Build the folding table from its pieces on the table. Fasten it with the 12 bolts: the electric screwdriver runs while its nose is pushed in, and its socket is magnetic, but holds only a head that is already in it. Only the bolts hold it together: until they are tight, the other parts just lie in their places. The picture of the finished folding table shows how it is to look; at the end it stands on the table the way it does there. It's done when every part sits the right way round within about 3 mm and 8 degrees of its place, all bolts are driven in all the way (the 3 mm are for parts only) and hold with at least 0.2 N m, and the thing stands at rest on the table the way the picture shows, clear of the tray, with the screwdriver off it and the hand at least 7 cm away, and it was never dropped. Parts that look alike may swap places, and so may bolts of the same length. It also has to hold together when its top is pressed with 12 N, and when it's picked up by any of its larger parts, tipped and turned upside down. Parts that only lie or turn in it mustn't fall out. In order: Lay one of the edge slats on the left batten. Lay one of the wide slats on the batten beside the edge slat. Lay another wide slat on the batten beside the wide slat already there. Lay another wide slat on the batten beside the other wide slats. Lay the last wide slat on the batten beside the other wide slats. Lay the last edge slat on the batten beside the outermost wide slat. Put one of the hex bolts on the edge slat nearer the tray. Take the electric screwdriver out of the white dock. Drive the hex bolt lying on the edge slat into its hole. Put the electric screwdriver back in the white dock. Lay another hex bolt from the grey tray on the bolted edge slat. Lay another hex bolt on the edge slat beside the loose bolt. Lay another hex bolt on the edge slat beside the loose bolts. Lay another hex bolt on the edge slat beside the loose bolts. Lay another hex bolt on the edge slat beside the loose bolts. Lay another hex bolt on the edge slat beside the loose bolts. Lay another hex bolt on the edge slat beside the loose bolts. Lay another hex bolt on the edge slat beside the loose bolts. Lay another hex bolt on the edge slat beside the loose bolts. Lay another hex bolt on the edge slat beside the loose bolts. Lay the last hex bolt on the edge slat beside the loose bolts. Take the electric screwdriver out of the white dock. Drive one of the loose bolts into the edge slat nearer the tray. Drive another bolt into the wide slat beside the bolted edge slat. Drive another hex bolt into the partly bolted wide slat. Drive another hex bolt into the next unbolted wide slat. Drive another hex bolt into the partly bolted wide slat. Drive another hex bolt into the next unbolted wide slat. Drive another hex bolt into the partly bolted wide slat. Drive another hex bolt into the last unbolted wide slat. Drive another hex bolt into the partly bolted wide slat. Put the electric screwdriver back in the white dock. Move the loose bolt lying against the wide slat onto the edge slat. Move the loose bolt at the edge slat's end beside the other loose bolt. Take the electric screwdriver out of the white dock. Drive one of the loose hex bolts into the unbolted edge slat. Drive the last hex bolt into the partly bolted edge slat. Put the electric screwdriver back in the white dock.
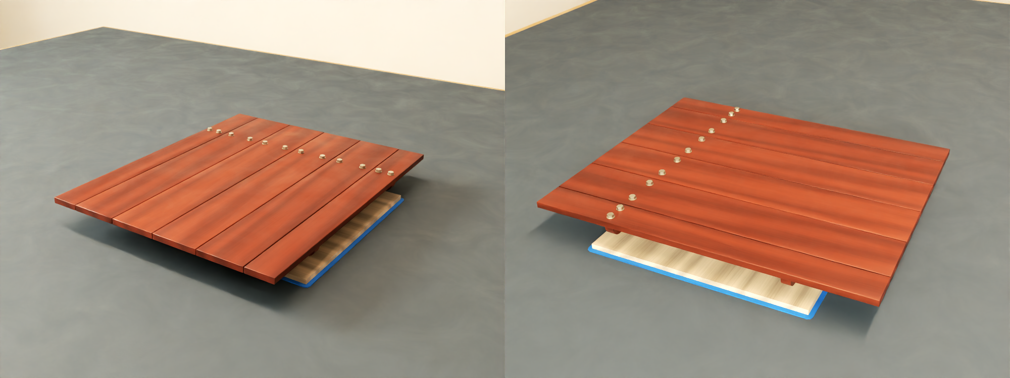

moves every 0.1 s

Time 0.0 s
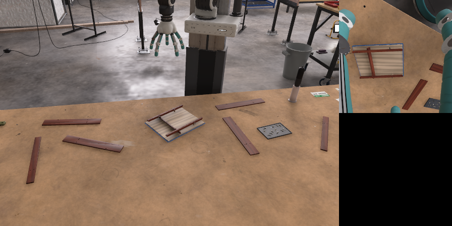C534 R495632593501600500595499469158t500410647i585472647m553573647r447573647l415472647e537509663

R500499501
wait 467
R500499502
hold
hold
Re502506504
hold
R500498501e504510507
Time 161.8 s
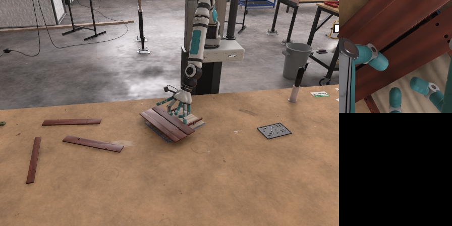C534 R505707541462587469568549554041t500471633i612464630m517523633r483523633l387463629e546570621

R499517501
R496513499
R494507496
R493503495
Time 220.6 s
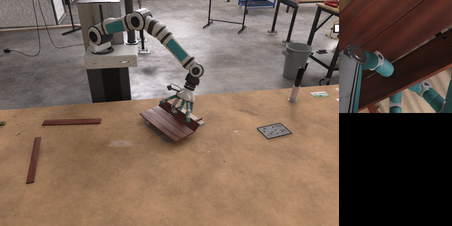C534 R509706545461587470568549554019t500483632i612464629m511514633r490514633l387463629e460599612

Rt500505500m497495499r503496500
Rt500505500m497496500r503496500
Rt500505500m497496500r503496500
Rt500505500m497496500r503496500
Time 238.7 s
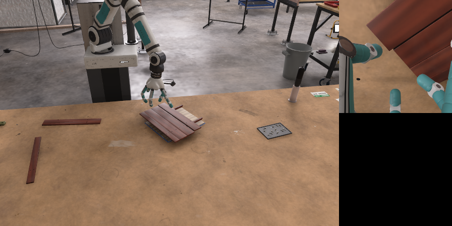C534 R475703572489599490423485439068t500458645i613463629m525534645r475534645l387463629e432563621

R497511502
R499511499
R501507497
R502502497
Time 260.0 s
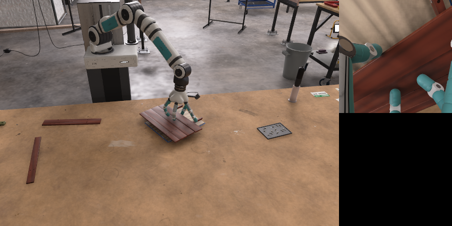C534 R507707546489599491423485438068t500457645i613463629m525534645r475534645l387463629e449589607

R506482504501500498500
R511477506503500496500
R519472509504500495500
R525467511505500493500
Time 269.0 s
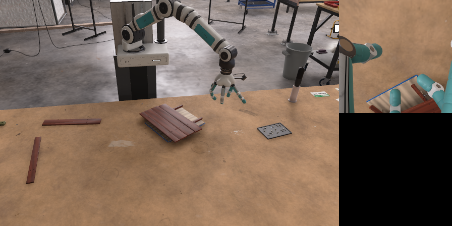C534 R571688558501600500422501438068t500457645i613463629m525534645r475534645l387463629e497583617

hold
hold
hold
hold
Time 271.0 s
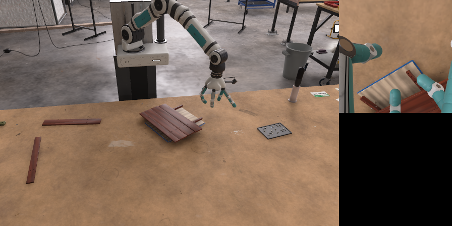C534 R556691553498600498422498438068t500457645i613463629m525534645r475534645l387463629e492579615

R481502494499500501500
R480503494499500501500
R480503493499500501500
R480503494499500501500
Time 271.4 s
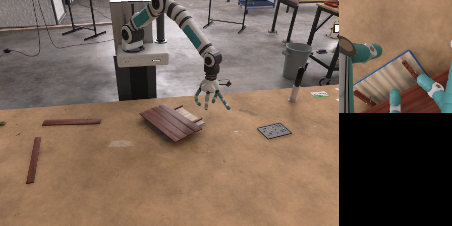C534 R548693550497600497422496438068t500457645i613463629m525534645r475534645l387463629e489577614

R479502494499500502500
R480502495
R480503494499500501500
R480503494499500501500
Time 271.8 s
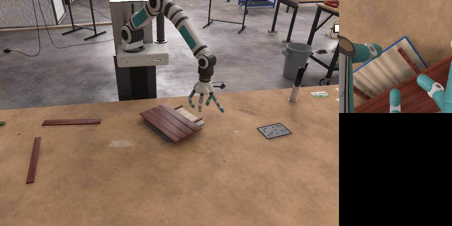C534 R540694547495600495422493438068t500457645i613463629m525534645r475534645l387463629e486576613

R480503494499500501500
R481503493499500501500
R480503493499500501500
R480503494499500501500
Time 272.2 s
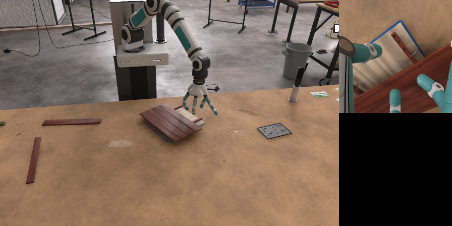C534 R532696544494600494422492438068t500457645i613463629m525534645r475534645l387463629e483575612

R481502494499500501500
R481503494499500501500
R480503495499500501500
R480503494499500502500
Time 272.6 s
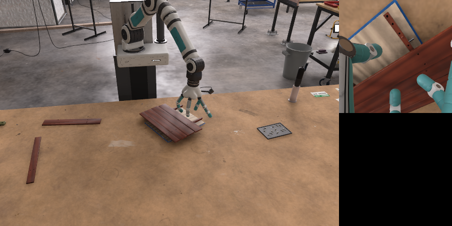C534 R524698541492599493422490438068t500457645i613463629m525534645r475534645l387463629e480574611

R480503494
R480503494499500501500
R479503493
R480503494499500501500
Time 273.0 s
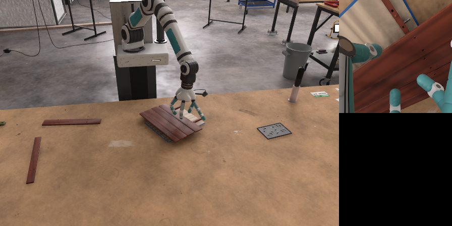C534 R515700538491599492422488438068t500457645i613463629m525534645r475534645l387463629e477573609

R480503494499500501500
R481502494499500501500
R481502494499500501500
R487501491499500501500
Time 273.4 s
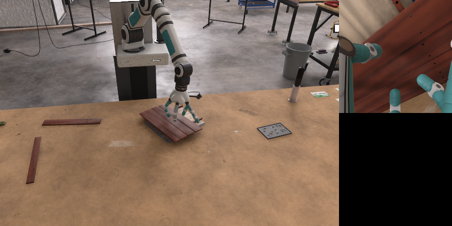C534 R508701535489599491423486438068t500457645i613463629m525534645r475534645l387463629e474573607

R501500482499500501500
R516500472
R526499465
R530498462
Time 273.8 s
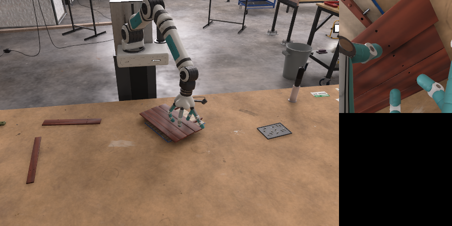C534 R515701522488599491423485438068t500457645i613463629m525534645r475534645l387463629e477581602

R531498461
R530499463
R526500468
R520502475
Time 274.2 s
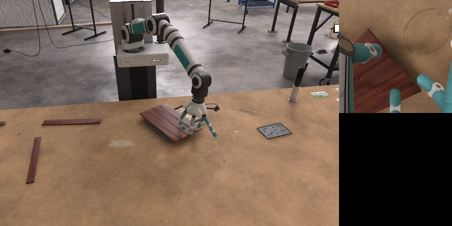C534 R528702507488599491423485438068t500457645i613463629m525534645r475534645l387463629e484600594

R510506486
R503510496
R498510502
R497508504
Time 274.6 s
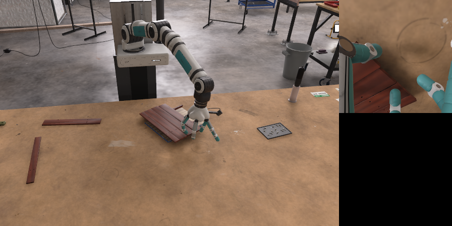C534 R529706505488599490423485438068t500457645i613463629m525534645r475534645l387463629e486607592

R496505504
R496501504
R496499504
R496499504
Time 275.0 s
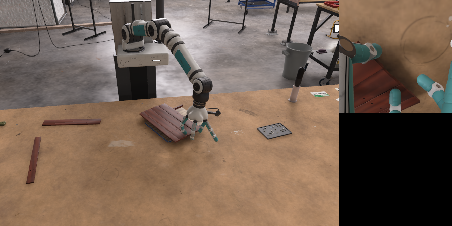C534 R528707506489599490423485438068t500457645i613463629m525534645r475534645l387463629e485606592

R497499504
R498498502
R500496499
R502494497
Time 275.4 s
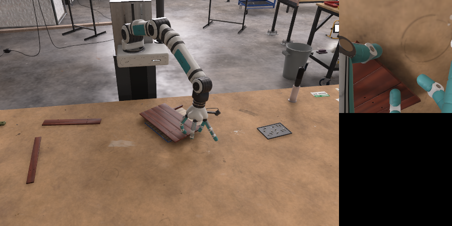C534 R528706506489599490423485438068t500457645i613463629m525534645r475534645l387463629e485605592

R502490497
R501488499
R497487503
R492490511
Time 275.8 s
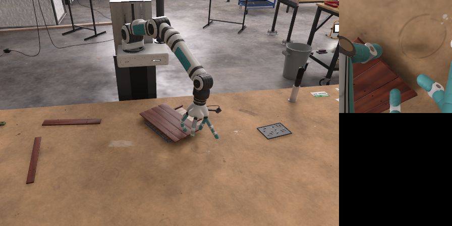C534 R528702506489599490423485438068t500457645i613463629m525534645r475534645l387463629e485604593

R483493522
R475497531
R469498537
R466499540
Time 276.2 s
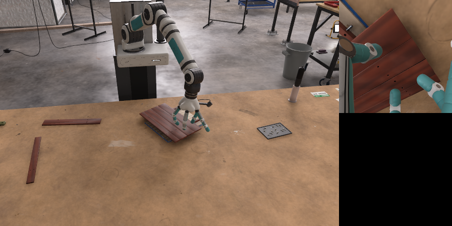C534 R517701520489599490423485438068t500457645i613463629m525534645r475534645l387463629e480587599

R467499540
R471499538
R479500531
R488502523
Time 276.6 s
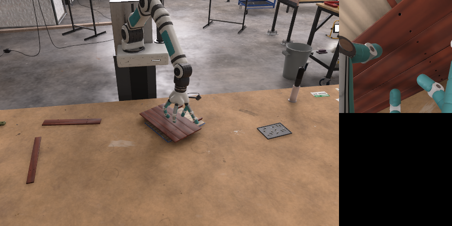C534 R507702534489599490423485438068t500457645i613463629m525534645r475534645l387463629e474574607

R497504517
R502505515
R504506514
R504506513
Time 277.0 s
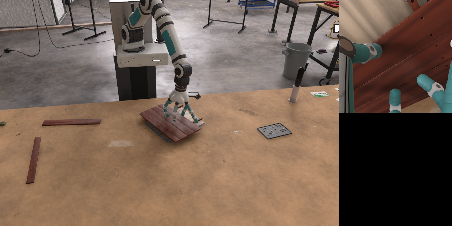C534 R508704540488599490423485438068t500457645i613463629m525534645r475534645l387463629e475572609

R504506514
R504505512
R502504508
R499502503
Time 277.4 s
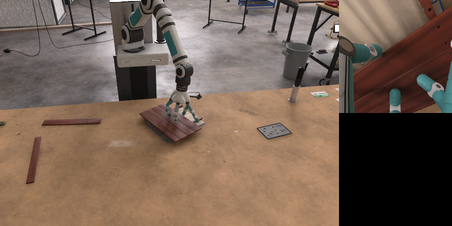C534 R509707544488599490423485438068t500458644i613463629m525534645r475534645l387463629e476572610

R497501500
R496500498
R496499498
R497498499
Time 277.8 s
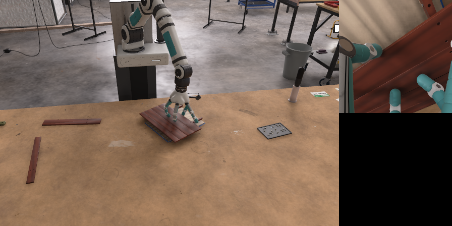C534 R508707543488599490423485438068t500457645i613463629m525534645r475534645l387463629e476573609

R500498501
R502497503
R502492504
R501489504
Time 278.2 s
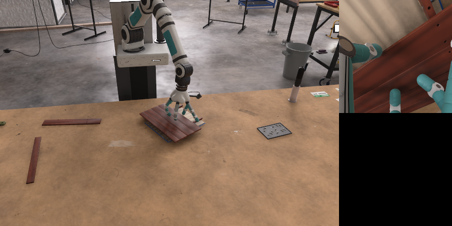C534 R509705544488599490423485438068t500457645i613463629m525534645r475534645l387463629e476572610

R500492502
R500496501
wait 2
R499499500
R502495502501500499500
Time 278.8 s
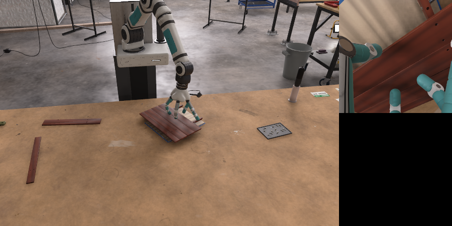C534 R509704544488599490423485438068t500457645i613463629m525534645r475534645l387463629e476571611

R508486506502500497500
R515476510503500495500
R521469514505500494500
R522468514506500493500
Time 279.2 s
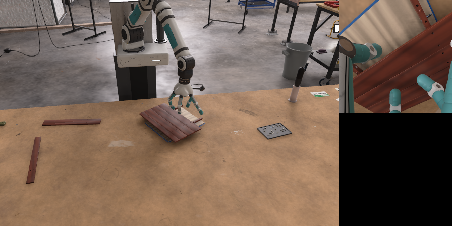C534 R516695548494600495422492438068t500457645i613463629m525534645r475534645l387463629e474567615

R517474512505500494500
R509483508503500496500
R504491504
R500497501501500499500
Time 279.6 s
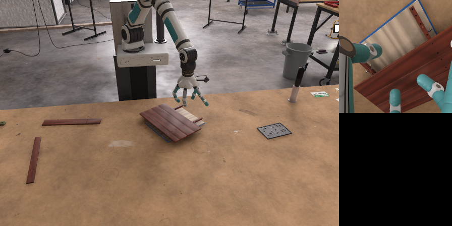C534 R521688551500600499422500437068t500457645i613463629m525534645r475534645l387463629e473564618

hold
hold
R499499501
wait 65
Rt500494502m504506502r496506502
Rt500478505m513518505r487518505
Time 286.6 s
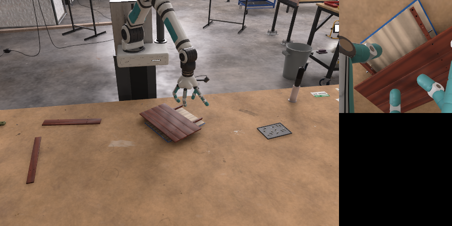C534 R521688551501600500422501437071t500456645i613463629m526535645r474535645l387463629e473564618

Rt500463504m519527504r481527504
Rt500465500m522532499r478532499
Rt500474497m516522497r484522497
Rt500488497m509512497r491512497
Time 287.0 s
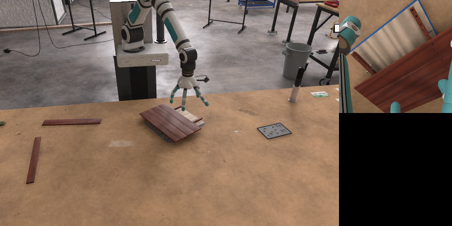C534 R521688551501600500422501437154t500414648i613463629m550569648r450569648l387463629e473564618

hold
hold
hold
hold
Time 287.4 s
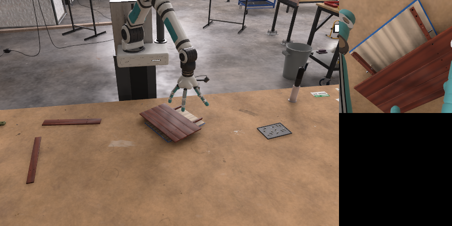C534 R521688551501600500422501437158t500410646i613463629m553572647r447572647l387463629e473564618

R496499501t500504500m499498500r501498500
R489499501500498500500t500506500m497496500r503496500
R478500501500496500500t500507500m496495500r504495500
R466500500500494500500t500508500m495494500r505494500
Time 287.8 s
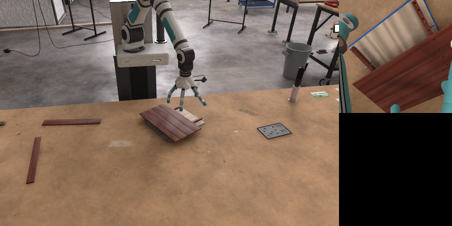C534 R517688551501600500424501435152t500416647i613463629m550568647r450568647l387463629e471563618

R456501500500493500500t500505500m497496500r503496500
R449502500500492500500t500505500m497495500r503495500
R447503500500491500500t500507500m496494500r504494500
R447503499500491500500t500508500m494492500r506492500
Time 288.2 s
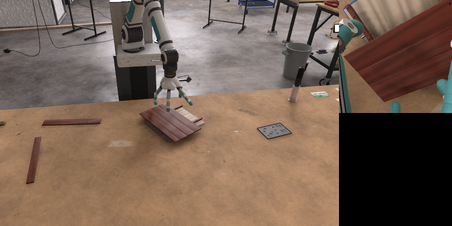C534 R497689551501600500432501427136t500425647i613463629m545562647r455561647l387463629e462559619

R448503499500491501500t500507500m494491500r506491500
R448501500499491501500t500506500m494491500r506491500
R448500502500491500500t500506500m494491500r506491500
R448500503500491500500t500506500m493491500r507491500
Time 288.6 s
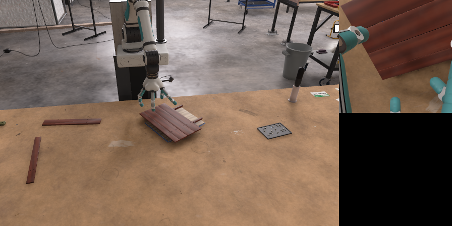C534 R475690550501600500443501418112t500433647i613463629m537551647r463551647l387463629e453556621

R448502502500491501500t500507500m493491500r507491500
R448503501500491501500t500508500m493491500r507491500
R448503501500492501500t500508500m493491500r507491500
R448503501500492501500t500508500m497496500r503496500
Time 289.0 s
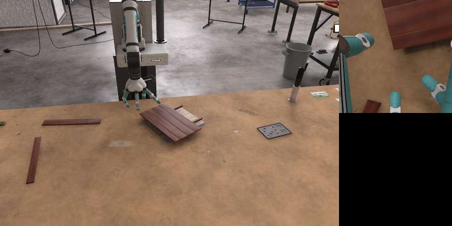C534 R453691551501600500454500411088t500443647i613463629m529540647r471540647l387463629e445555621

R448502502500491501500t500508500m497496500r503496500
R447501501500491500500t500510500m497497500r503497500
R447500500500491500500t500501499m499498499r501498499
R448501499500491501500t500504499i499501501m496495499r504495499l502501502
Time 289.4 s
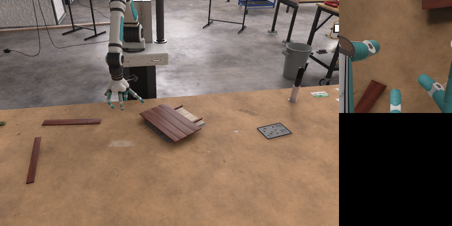C534 R430692551502600500466500406075t500452647i613463629m526536647r474536647l387463629e436556620

R449502499500491501500t500507498i496502504m495493498r505493498l506502505
R449503500499491501500t500508499i493503506
R448503500499491501500t500506499i492502506l506502505
R448503500500491501500t500499501i505498496m503504501r497504501l495498496
